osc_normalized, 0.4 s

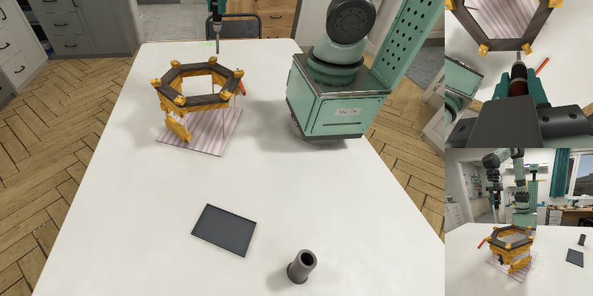R 359 -162 376, 1 0 -100, 73 -68 0, 30. Camera 395 648 584, -4 -70 -72, -100 7 -1

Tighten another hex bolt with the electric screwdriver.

[-0.256, 0.332, 0.026, 0.004, 0.002, -0.050, 1.00]
